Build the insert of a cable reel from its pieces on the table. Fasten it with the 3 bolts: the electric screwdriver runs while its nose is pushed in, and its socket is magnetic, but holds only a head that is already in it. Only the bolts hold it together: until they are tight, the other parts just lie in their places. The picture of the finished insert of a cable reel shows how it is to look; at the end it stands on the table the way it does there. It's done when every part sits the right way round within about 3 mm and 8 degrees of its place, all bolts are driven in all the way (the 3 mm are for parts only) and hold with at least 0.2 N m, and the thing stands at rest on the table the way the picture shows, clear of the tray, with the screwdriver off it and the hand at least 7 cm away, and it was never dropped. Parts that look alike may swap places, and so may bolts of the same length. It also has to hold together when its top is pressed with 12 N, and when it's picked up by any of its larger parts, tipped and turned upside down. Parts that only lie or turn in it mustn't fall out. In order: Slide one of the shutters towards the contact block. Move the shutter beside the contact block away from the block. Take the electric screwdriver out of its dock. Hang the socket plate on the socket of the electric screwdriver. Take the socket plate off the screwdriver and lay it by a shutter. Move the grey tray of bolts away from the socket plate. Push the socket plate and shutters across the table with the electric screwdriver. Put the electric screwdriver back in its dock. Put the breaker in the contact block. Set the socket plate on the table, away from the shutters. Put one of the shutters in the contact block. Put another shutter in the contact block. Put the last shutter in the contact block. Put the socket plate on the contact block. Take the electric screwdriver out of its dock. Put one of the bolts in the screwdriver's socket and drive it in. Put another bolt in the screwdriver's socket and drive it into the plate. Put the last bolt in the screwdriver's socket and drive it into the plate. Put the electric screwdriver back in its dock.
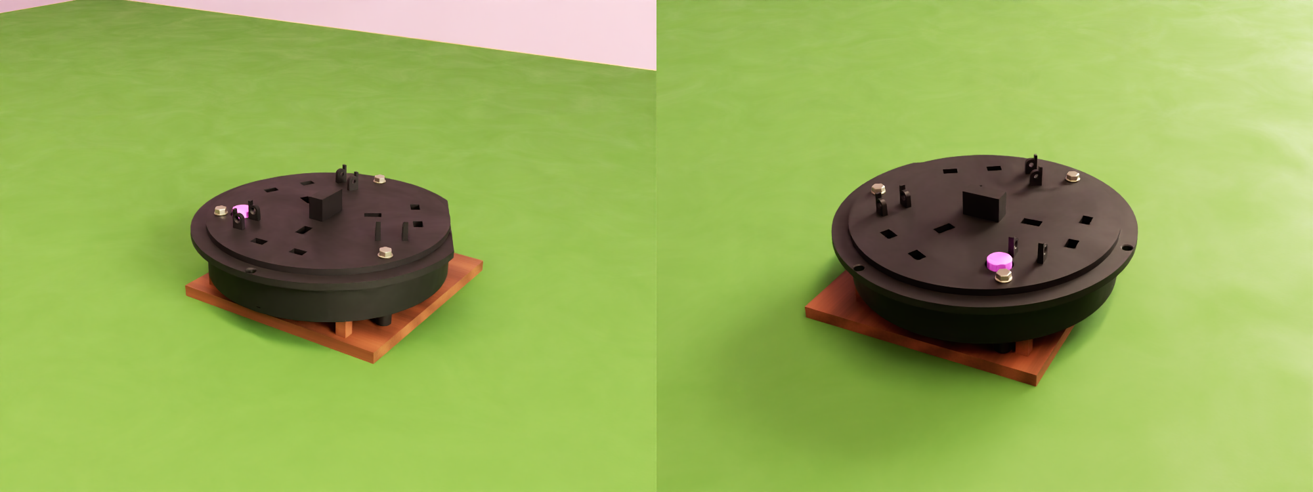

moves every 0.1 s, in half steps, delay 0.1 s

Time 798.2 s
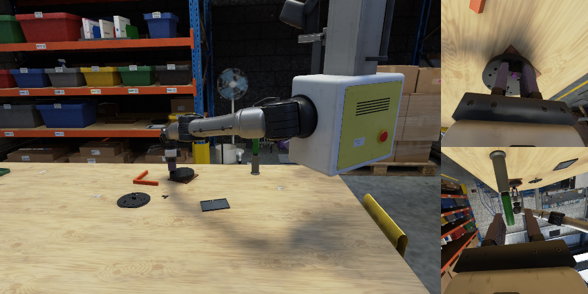C518 R576611582410542493508500400038e691555584 L435638578500600500488500599025e470569507

L502508499
L506506500
L508506500
L511506499
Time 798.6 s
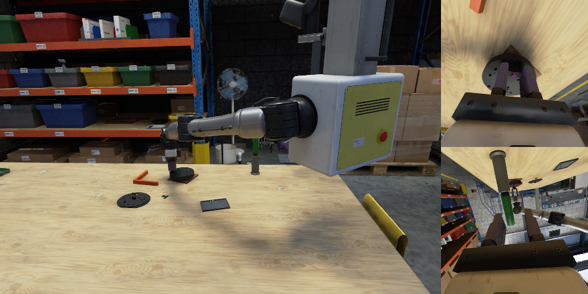C518 R575611582410542493508500400038e691555584 L436638578499600500488500599025e469569507

L513506499
L513506497
hold
L503506495
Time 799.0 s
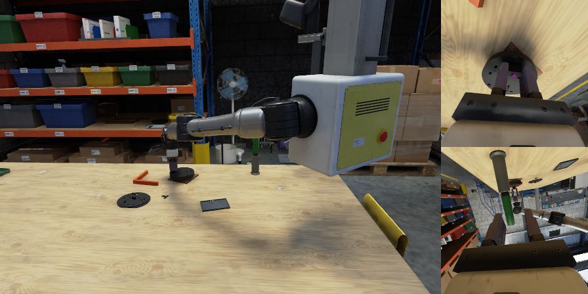C518 R576611582410542493508500400038e691555584 L437638578499600500488500599025e468569506

L502506494
L500506492
L498508491
L496506491
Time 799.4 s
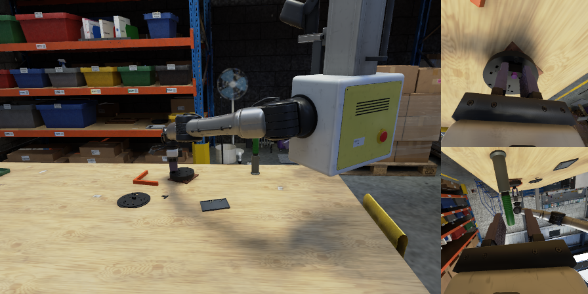C518 R576611582410542493508500400038e691555584 L437638578500600500488500599025e467568505

hold
L495506495
L495506495
L495508495
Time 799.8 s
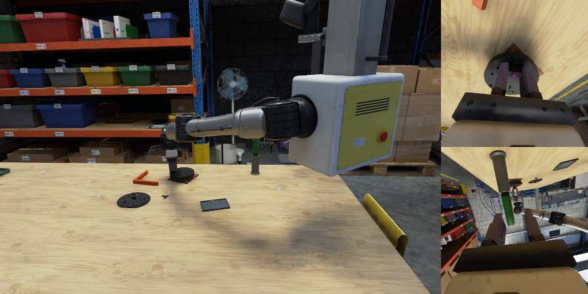C518 R576611582410542493508500400038e691555584 L437638577500600500488500599025e467569505

L495506495
L495506495
L495506497
hold
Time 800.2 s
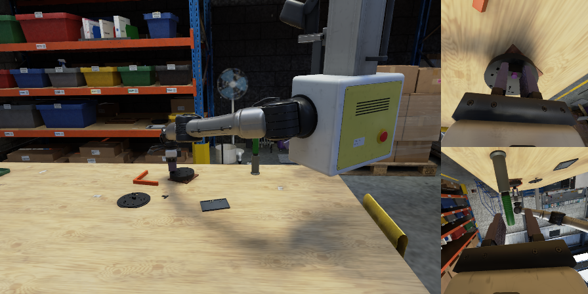C518 R576611582410542493508500400038e691555584 L436638577500600500488500599025e468569505

L496508499
L498506499
L499506502
L501506504
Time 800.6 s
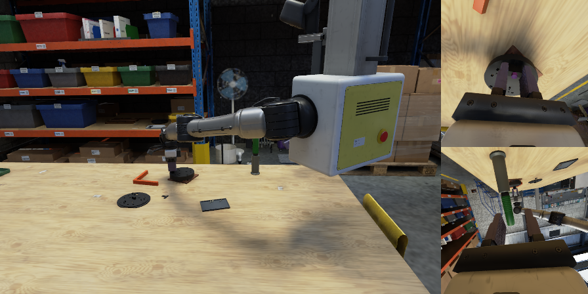C518 R576611582410542493508500400038e691555584 L436638577500600500488500599025e469569506

L498506506
L501506504
L504504501
L505504503
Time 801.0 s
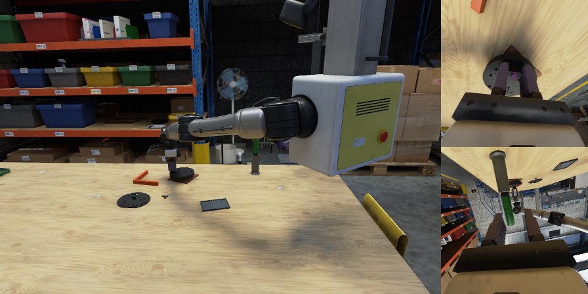C518 R576611582410542493508500400038e691555584 L436638578499600500488500599025e469569507

L507504504
L509506505
L510506503
L510506501
